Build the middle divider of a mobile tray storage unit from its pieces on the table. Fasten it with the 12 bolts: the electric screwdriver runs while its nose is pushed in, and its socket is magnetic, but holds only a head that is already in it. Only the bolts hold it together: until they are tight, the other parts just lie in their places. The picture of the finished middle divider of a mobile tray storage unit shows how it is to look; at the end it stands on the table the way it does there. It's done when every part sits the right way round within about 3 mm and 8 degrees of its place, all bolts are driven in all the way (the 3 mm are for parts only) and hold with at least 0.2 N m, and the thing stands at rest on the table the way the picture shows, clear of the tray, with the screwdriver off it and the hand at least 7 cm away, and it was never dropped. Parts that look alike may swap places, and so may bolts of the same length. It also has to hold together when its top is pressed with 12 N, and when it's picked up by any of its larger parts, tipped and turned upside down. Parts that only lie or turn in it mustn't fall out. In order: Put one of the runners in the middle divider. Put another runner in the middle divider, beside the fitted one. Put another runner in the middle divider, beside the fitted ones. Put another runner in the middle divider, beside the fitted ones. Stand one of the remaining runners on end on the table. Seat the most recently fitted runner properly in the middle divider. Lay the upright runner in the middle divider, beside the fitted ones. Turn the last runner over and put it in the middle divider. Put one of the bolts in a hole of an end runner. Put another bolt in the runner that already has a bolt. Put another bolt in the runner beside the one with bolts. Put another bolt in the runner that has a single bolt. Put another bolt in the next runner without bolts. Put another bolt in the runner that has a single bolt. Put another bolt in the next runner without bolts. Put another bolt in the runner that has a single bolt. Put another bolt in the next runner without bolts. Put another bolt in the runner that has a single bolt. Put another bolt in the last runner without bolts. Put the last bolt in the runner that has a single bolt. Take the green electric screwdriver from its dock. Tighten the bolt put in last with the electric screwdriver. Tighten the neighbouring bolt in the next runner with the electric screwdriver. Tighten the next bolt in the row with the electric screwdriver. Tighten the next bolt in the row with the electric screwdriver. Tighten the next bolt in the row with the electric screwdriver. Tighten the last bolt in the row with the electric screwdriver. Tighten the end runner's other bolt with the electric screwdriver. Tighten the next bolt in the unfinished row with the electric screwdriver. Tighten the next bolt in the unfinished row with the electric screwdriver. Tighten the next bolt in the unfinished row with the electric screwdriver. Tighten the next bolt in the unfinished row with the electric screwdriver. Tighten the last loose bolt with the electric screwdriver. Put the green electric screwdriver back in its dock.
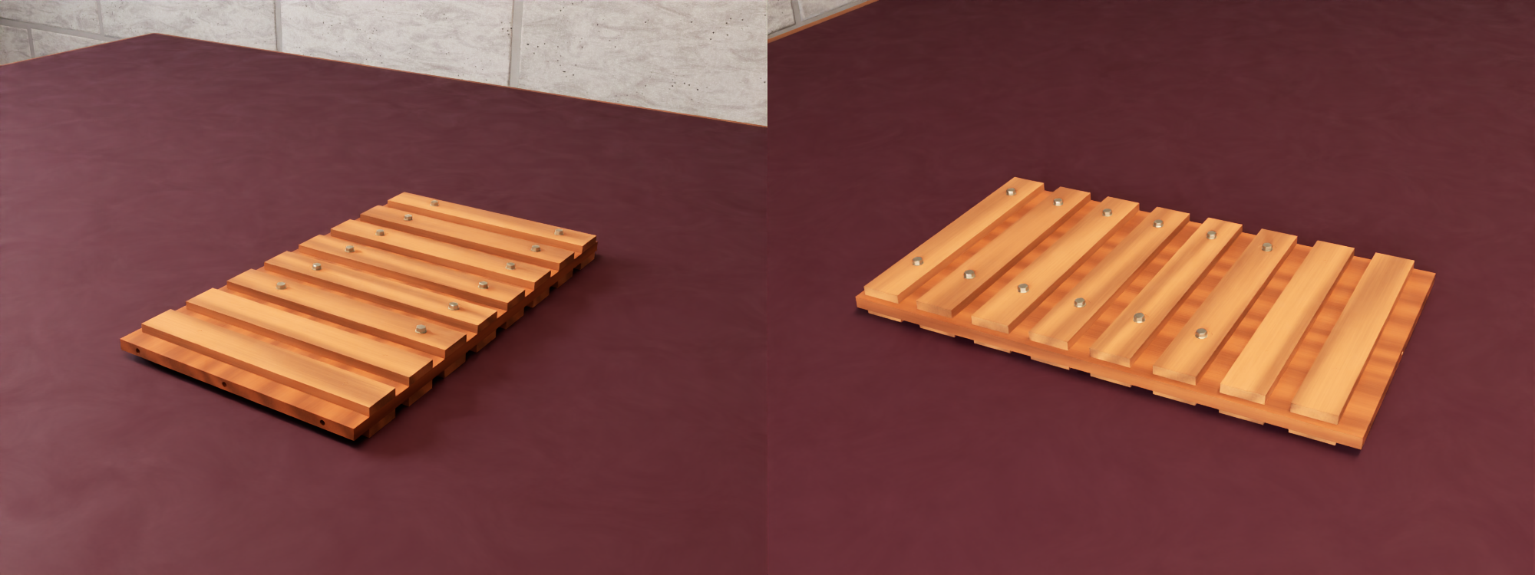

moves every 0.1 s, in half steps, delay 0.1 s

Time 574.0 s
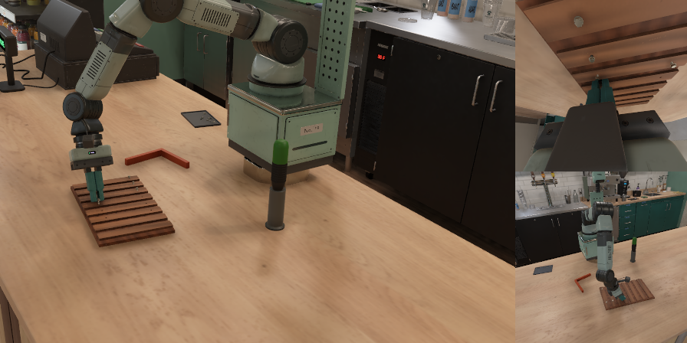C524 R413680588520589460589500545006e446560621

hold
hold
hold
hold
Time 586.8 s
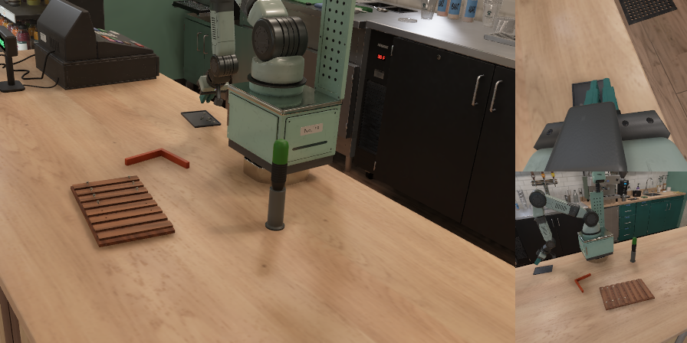C524 R463671775469572562589500545010e479547735

hold
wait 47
R499504498501502502500
R499508498504502502500
R498516497509502504500
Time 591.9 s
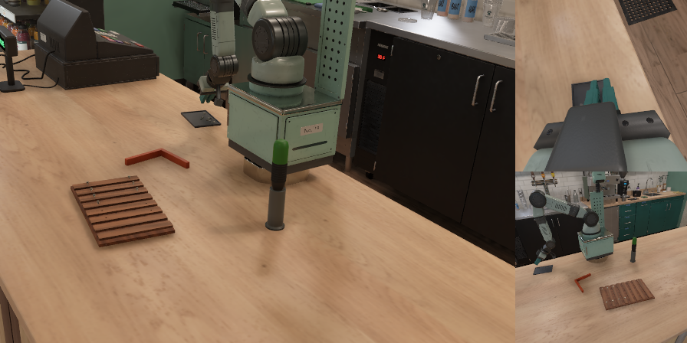C524 R463672775469572562590500545010e479548735

R497524499513504506500
R499530498514506508500
R500530500513506506500
R502524499509504504500
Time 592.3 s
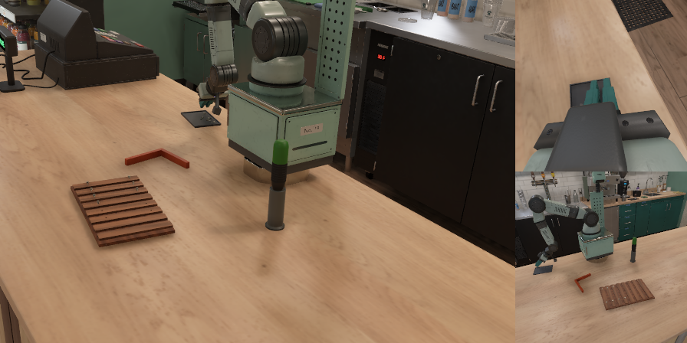C524 R463676775468565568591501542010e476556738

R500518500505502501500
R498510501503500501500
R497508499
R499506498
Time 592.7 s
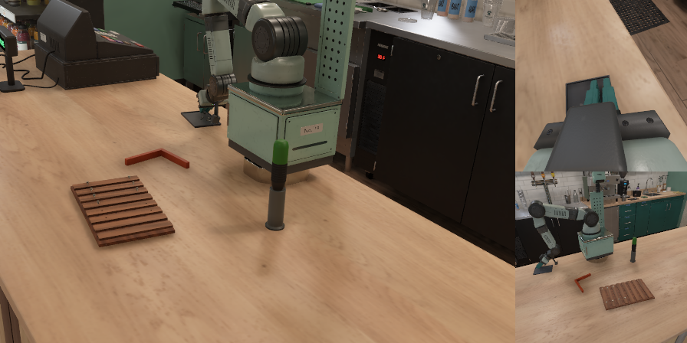C524 R463680775468562572591500541010e473563739

R501506497
hold
R500502500
R500502500500500500490
